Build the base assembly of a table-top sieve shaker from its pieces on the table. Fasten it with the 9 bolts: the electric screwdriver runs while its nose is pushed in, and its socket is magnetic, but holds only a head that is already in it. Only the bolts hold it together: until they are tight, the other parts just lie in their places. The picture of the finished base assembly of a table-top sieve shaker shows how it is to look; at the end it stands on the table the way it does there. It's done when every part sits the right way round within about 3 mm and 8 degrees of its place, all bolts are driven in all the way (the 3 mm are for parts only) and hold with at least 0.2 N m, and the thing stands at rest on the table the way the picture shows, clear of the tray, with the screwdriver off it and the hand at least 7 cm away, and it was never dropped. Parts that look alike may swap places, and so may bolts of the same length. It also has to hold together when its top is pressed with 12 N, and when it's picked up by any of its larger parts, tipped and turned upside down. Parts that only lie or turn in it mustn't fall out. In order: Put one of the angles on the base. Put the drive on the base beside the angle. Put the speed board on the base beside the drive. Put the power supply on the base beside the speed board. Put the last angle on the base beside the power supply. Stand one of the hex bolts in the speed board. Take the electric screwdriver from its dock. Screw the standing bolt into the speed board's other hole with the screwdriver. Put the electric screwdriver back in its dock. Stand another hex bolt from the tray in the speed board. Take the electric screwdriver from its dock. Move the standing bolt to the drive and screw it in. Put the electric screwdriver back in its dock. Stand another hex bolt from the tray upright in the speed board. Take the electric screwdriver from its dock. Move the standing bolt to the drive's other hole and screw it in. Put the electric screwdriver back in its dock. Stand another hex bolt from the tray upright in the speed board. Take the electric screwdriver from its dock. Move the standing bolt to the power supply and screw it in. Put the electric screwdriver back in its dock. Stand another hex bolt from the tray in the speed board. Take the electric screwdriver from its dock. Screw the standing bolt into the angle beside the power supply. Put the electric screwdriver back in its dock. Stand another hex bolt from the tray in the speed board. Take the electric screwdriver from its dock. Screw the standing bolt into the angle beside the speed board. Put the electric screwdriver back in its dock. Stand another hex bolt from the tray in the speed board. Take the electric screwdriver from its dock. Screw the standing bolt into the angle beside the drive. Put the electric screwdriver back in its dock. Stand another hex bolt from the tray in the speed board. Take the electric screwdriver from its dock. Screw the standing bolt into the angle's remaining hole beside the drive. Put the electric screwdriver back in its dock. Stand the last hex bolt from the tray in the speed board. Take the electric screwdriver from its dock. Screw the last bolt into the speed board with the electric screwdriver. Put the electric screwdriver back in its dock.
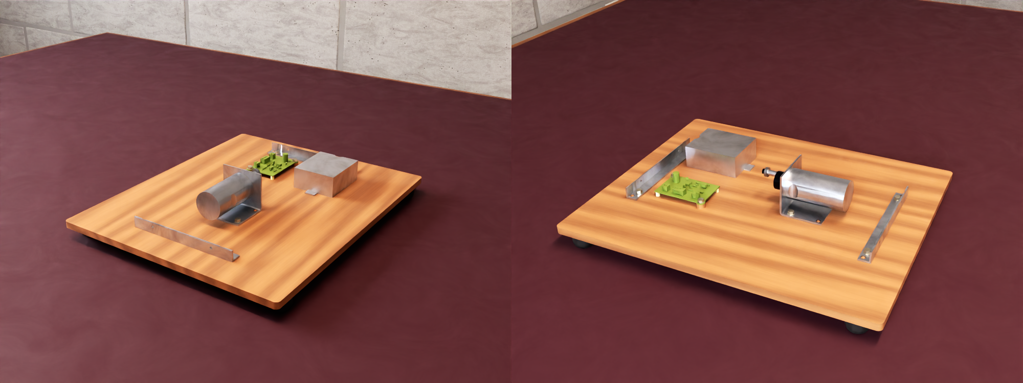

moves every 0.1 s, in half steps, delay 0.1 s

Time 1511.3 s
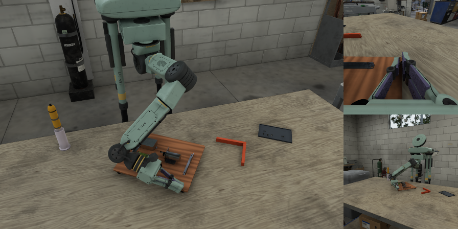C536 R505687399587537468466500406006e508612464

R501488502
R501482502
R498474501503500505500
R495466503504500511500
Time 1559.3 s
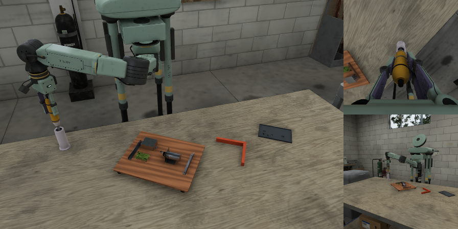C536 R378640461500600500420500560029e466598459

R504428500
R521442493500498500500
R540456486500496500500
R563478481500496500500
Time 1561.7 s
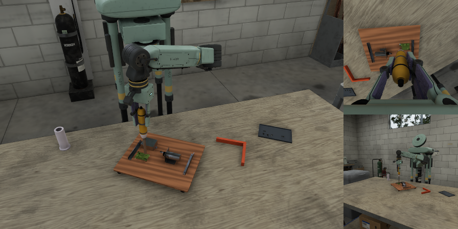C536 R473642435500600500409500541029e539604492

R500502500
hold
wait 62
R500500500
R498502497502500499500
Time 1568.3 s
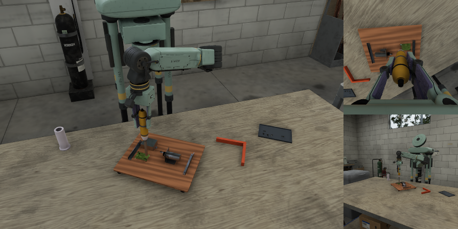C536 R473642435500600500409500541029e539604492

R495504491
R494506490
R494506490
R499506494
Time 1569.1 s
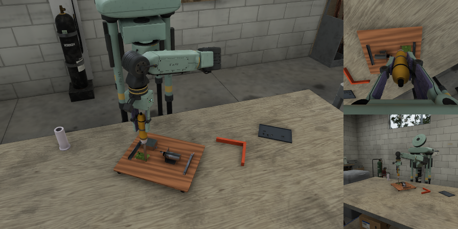C536 R473645433500600500409500541029e538605490

hold
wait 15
R500500500
R498502501e499494503
R498504501e499486507
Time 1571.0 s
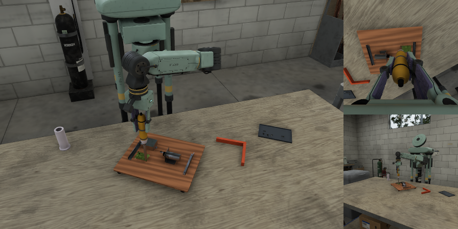C536 R472645433500600501409500541029e538605491

Re499480510
Re499480510
R500498500
hold
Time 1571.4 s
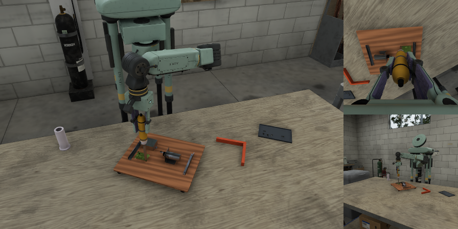C536 R472646433500600500409500541029e538601492

hold
hold
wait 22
R502494499
R503488501
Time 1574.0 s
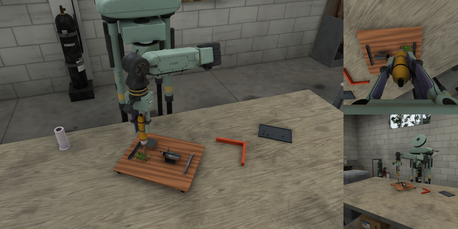C536 R472646432500600501409500541029e538601492

R501482502
R499476503
R494466510
R490460524
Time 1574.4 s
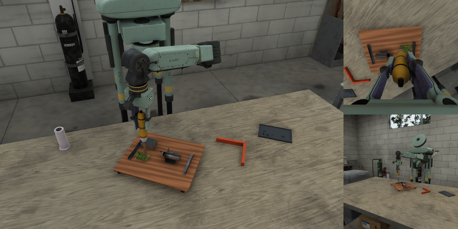C536 R472641433500600501409500541029e537599493

R489460541
R484466557
R479482572
R477498577
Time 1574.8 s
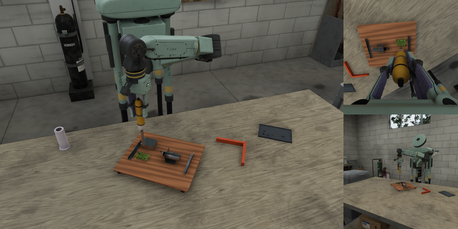C536 R469634446501600500409501541029e539595498

R480518571
R484532557
R488540536
R493536520501500502500
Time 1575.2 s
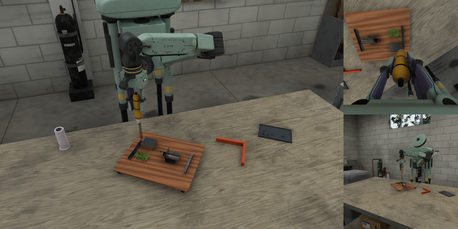C536 R465641458501600500409501541029e542596502

R498526508
R499514503
hold
hold
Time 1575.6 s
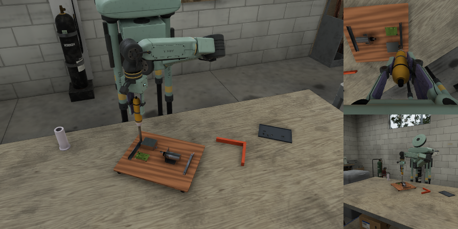C536 R465644459500600500409500541029e543597503

R500498500
hold
hold
hold
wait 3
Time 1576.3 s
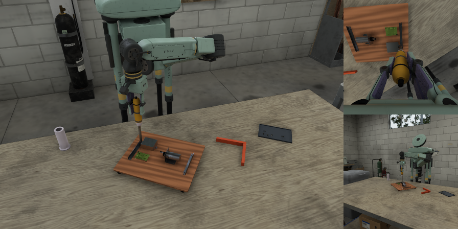C536 R465644459500600500409500541029e543597502

hold
hold
hold
hold
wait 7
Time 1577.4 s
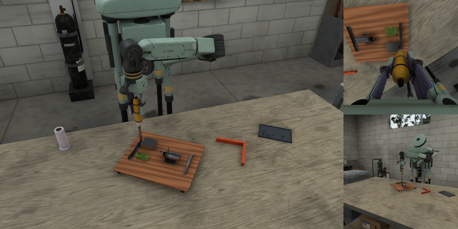C536 R465644459500600500409500541029e543597502

hold
hold
hold
hold
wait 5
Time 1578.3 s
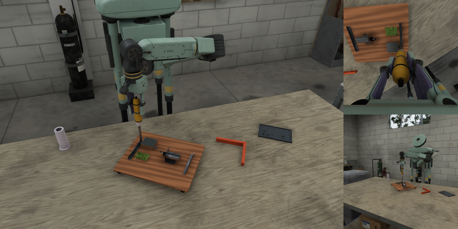C536 R465644459500600500409500541029e543597502

hold
hold
hold
hold
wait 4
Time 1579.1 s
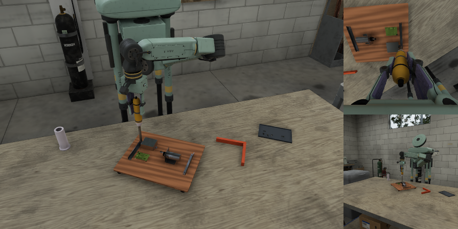C536 R465644459500600500409500541029e543597502

hold
hold
hold
hold
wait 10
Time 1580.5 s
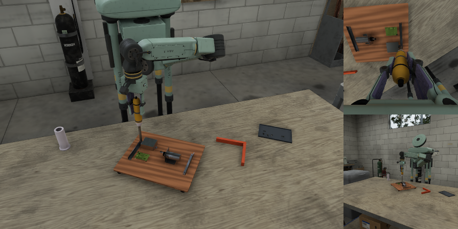C536 R465644459500600500409500541029e543597502

hold
hold
hold
hold
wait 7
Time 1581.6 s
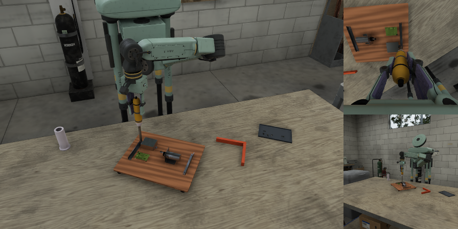C536 R465644459500600500409500541029e543597502

hold
hold
hold
hold
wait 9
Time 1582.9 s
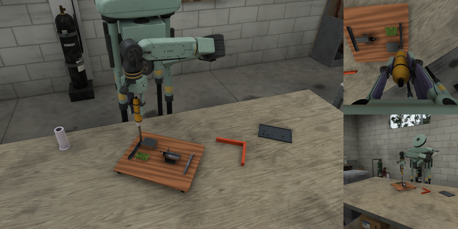C536 R465644459500600500409500541029e543597502

hold
hold
hold
hold
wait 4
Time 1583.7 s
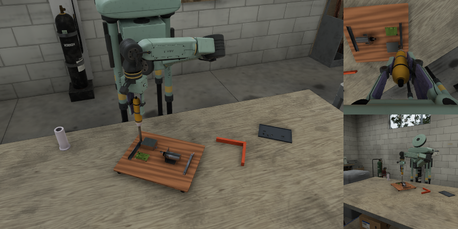C536 R465644459500600500409500541029e543597502

hold
hold
hold
hold
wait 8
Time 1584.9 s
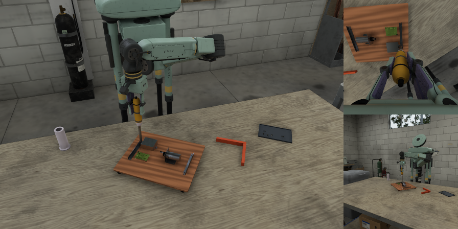C536 R465644459500600500409500541029e543597502

hold
hold
hold
hold
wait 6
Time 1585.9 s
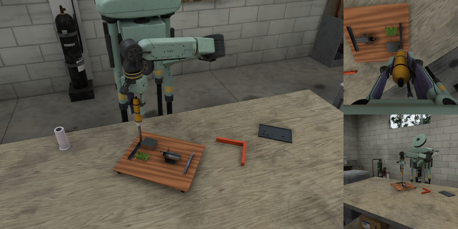C536 R465644459500600500409500541029e543597502

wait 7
R502500499
R508500498
R511502496
R507504496
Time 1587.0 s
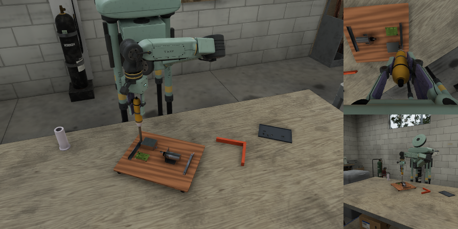C536 R466644458500600500409500541029e543598503

R503504498
hold
R500500500
hold
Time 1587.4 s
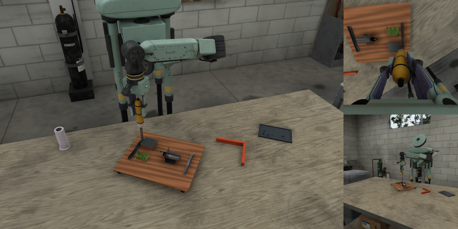C536 R467646458500600500409500541029e544599503

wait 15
R500500500
R500504500
R500506500
R501504502
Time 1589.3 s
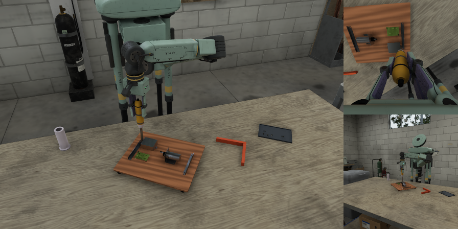C536 R467646458500600500409500541029e544599503

R501502502
R498502501
hold
hold
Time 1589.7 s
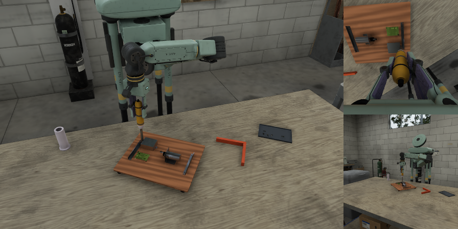C536 R467647458500600500409500541029e544599503

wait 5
R500502500
R499504503
R499506503
R498508501
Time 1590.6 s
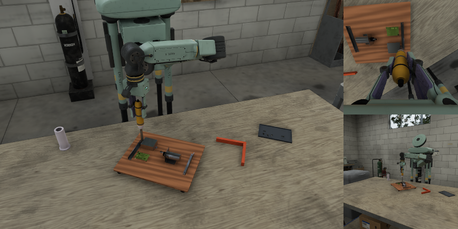C536 R467647458500600500409501541029e544599503

R498510501
R500510500
R500510500
R500510500
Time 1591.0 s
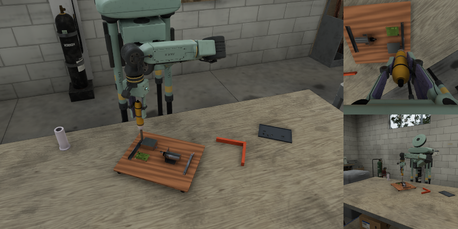C536 R467648458501600500409501541029e544599503

R500510500
hold
R500510500
hold
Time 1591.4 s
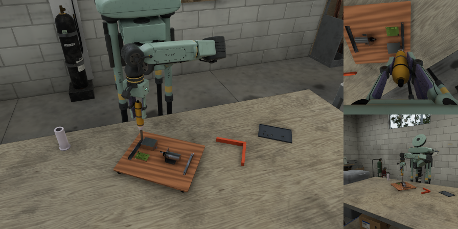C536 R467648458501600500409501541029e544599503

hold
hold
hold
R498510501
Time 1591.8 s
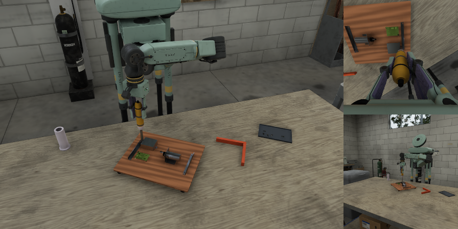C536 R467649458501600500409501541029e544599503

hold
R500510500
hold
R500512500
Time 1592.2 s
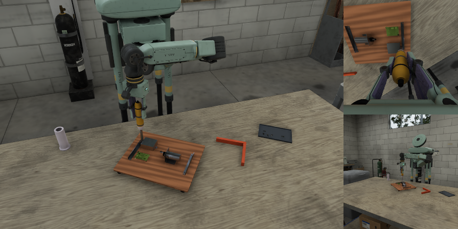C536 R466649458501600500409501541029e544599503

R500512500
hold
R502512499
hold
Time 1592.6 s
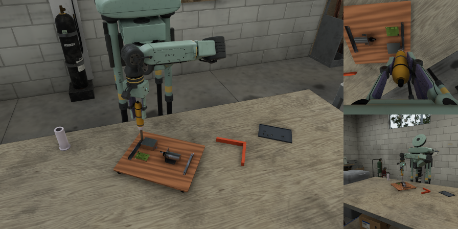C536 R467649458501600500409501541029e544600503

hold
hold
hold
hold
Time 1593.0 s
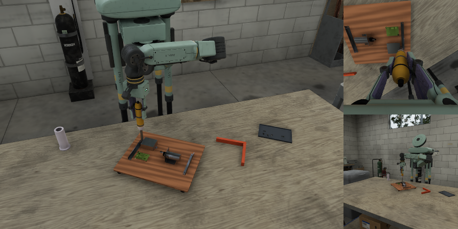C536 R467649458500600500409500541029e544600503

R500510500
hold
hold
hold
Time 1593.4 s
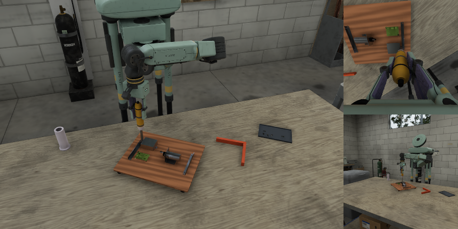C536 R467649458500600500409500541029e544600503

hold
hold
hold
hold
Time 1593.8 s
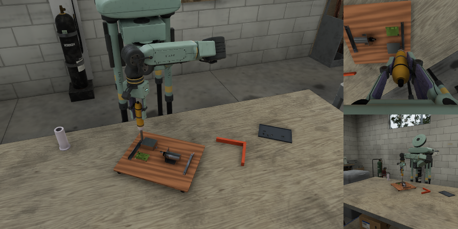C536 R467649458500600500408500540029e544600503

hold
hold
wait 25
R500504500
R498500501
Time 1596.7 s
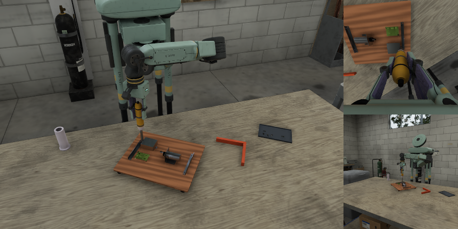C536 R467649458500600500409500541029e544600503

R500492500
R499480498
R499468498
R497456499
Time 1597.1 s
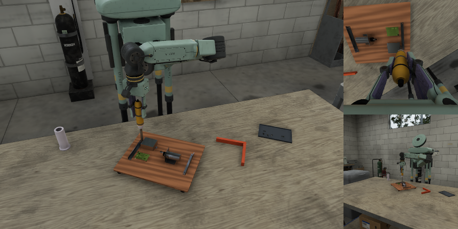C536 R466645458500600500409500541029e543598503

R490452499
R477448499
R455452498
R436462497
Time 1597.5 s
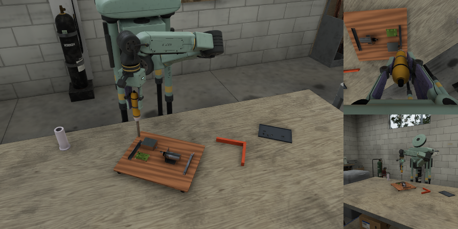C536 R461634458500600500409500541029e538592500

R418474501e448474445
R403482502e438494423
R396488506e431502419
R401490508e427508424
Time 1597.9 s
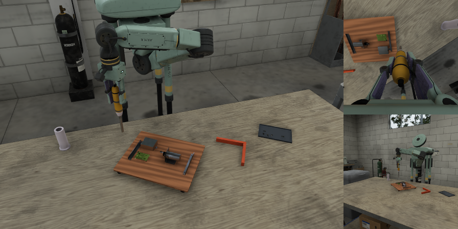C536 R438630459501600501409500541029e524588486

R397488505
R392486499e407488442
R389488499e401504439
R395492502
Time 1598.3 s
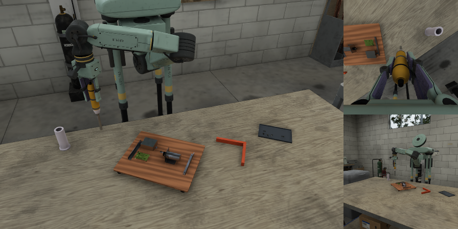C536 R418628459501600501409500541029e504588472

R399492504e408492467
R397488505e401508464
R397488501e398514466
R398490498
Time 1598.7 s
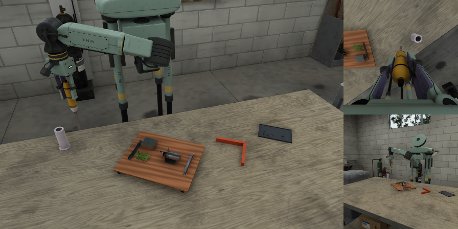C536 R396626460501600501409500541029e482589465

R409498498
R428512499
R452532500
R472550500
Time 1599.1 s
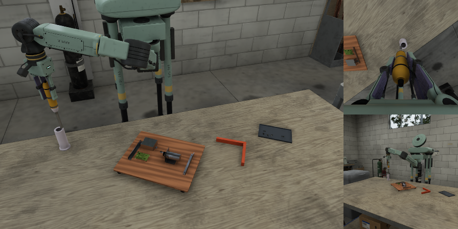C536 R379630461501600500409500541029e467589463

R488562500
R497566502
R501564502
R503556501e509532488
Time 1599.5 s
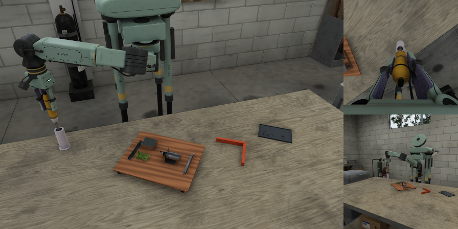C536 R378643461500600500409500541029e467595461

R504544500
R504534500
R503520501
R501514502
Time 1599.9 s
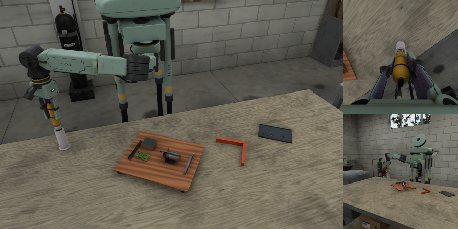C536 R378651461500600500409500541029e468599459

R500508500
R500504500
R500502500
hold
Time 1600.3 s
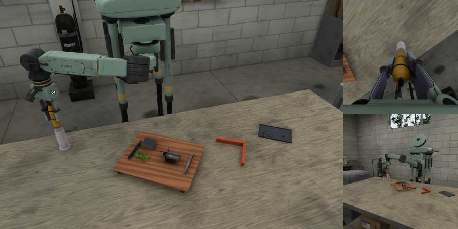C536 R378652461500600500409500541029e468599459

hold
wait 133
R501500502502500499527
hold
hold
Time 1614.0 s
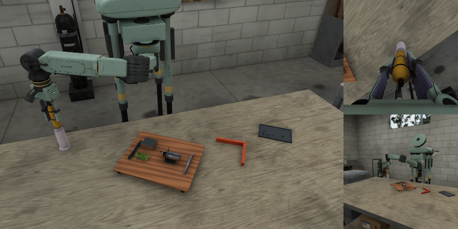C536 R378652461501600500409500541038e468599459

hold
hold
hold
hold
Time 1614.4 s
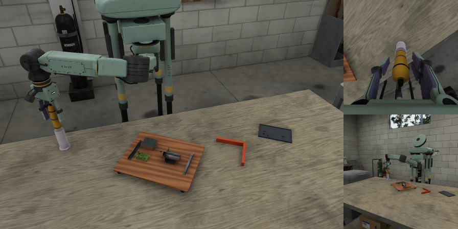C536 R378652461501600501409500541056e468600459

R499492498
R499482498
R500466500
R500452500
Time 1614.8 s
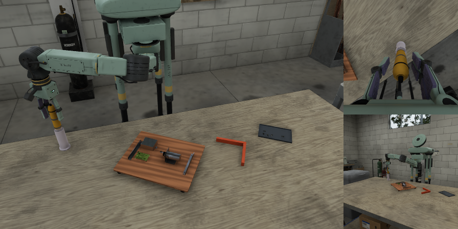C536 R378649461500600501409500541056e468598459

R500438500
R501430502
R507432501
R515440503500498500500
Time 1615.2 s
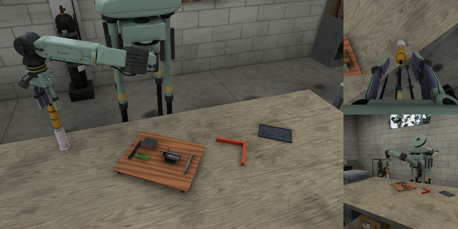C536 R379634461500600501409500541056e467591462

R533458502500494500500
R555480503500490500460
R578502504500488500460
R594514507500486500460e594510507
